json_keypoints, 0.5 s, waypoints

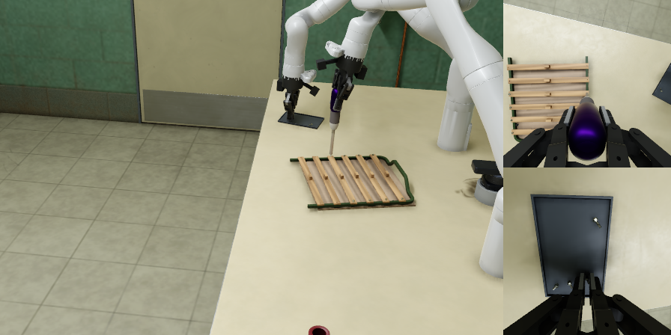R 611 -436 32, 1 0 -100, 23 97 0, 6. L 465 -142 211, 21 4 -98, 22 -97 0, 36. Camera 543 1535 884, 9 -87 -48, -99 -12 3
{"right": {"points": [610.7, -436.1, 151.8, 608.3, -449.0, 31.8, 614.3, -423.9, 31.8]}, "left": {"points": [440.6, -147.6, 328.5, 471.6, -169.6, 211.3, 459.0, -114.9, 211.2]}}

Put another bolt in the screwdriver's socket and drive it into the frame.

{"right": {"points": [609.9, -436.2, 150.7, 607.2, -450.0, 30.7, 613.7, -422.9, 30.7]}, "left": {"points": [441.5, -150.0, 329.6, 468.6, -154.1, 212.3, 464.1, -134.6, 212.3]}}
